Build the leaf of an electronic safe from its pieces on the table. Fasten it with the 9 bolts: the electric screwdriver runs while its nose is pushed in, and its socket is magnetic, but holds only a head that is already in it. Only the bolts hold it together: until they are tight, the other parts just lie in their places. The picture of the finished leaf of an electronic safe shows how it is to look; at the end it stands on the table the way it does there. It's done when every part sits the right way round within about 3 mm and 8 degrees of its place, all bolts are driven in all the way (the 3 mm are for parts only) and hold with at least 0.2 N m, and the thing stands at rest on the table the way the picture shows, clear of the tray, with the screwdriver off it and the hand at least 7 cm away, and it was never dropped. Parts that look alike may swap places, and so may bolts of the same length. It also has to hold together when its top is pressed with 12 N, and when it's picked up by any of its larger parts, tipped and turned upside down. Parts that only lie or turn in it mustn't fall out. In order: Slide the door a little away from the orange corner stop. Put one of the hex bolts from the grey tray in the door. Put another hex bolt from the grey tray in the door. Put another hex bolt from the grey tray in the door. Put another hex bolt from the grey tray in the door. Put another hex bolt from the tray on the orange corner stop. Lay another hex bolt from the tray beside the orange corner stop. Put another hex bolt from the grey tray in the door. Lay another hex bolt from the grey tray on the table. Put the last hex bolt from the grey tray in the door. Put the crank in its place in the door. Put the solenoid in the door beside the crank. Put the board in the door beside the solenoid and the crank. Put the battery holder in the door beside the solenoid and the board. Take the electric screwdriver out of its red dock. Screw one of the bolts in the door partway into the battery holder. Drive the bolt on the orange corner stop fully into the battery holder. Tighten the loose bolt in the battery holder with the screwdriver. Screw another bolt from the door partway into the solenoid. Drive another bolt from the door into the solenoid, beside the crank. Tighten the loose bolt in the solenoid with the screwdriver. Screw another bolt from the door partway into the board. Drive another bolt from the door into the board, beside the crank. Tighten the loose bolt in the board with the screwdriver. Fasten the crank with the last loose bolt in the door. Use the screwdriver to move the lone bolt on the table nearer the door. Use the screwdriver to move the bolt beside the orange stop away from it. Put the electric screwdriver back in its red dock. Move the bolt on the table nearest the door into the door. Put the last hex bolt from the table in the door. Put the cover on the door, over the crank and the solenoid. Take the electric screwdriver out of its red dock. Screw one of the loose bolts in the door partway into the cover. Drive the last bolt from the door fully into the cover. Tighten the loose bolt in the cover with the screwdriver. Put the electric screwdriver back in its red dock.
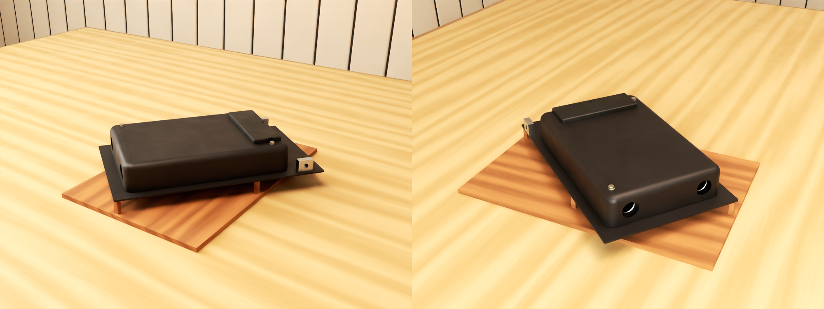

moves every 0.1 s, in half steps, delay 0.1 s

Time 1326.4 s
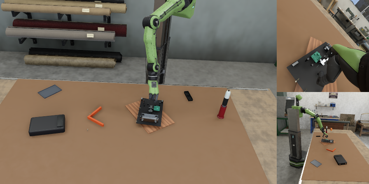C537 R536778600489598514521516404030t516516607i516578607m506544574r490540566e525661649

R492504531517466490500
R490502533515466490500
R490498535516466488500
R490496537516466488500
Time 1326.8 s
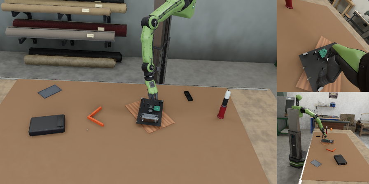C537 R534778608492596525548526416030t516516607i516578607m506544574r490540566e523663652

R490492537514468485500
R490488537512468483500
R488484537510466483500
R487480539508466481500
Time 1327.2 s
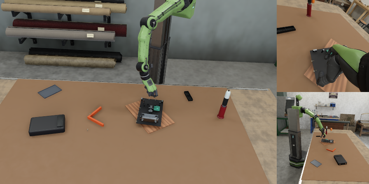C537 R532776616495595532569526432030t516516607i516578607m506544574r490540566e521664654

R489478539508468481500
R489476539506470479500
R488472537504468478500
R486470539503470476500
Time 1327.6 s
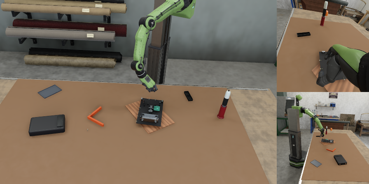C537 R530772623501594535584519449030t516516607i516578607m506544574r490540566e519665656

R486466539503470476500
R485468541501470476500
R485476545497472475500
R487498543490478485500
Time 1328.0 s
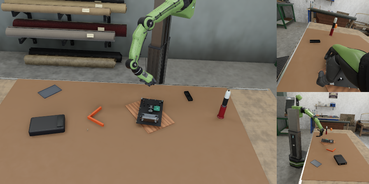C537 R526766631508593536595504468030t516516607i516578607m506544574r490540566e518666659

R495534528484490502500
R500546514484500512500
R504530504
R500508500498502504500
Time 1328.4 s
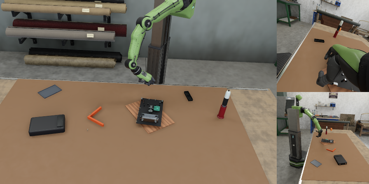C537 R525771636506596528597501474030t516516607i516578607m506544574r490540566e515668662

hold
R500500500
hold
B500500501
R504500498 B500500508
R517498494500496500500 B500500520
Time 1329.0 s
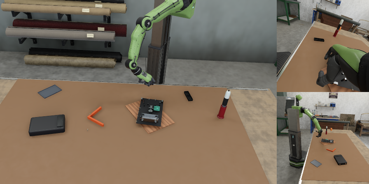C537 R525772636505596527597502474030t516516607i516578607m506544574r490540566e515668662

R536496486498492500500 B500500534
R551496483498490500500 B500500547
R558496483500488502500 B500500558
R555494489500490502500 B500500568
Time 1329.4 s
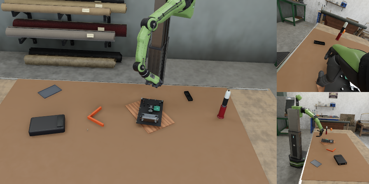C537 R546772629502596527599501489030t516516607i516578607m506544574r490540566e531666651

R547494493498490500500 B500500574
R538496499498492499500 B500500578
R527496501 B500500579
R516498503500498500500 B500500579
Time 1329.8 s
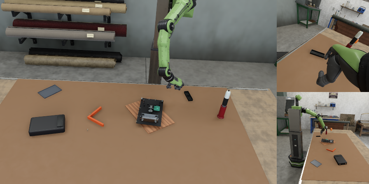C537 R579771625495596526599502514030t516516607i516578607m506544574r490540566e553664642

R504498502 B500500575
R494500499 B500500569
R482502495500504500500 B500500561
R470502493500506500500 B500500550
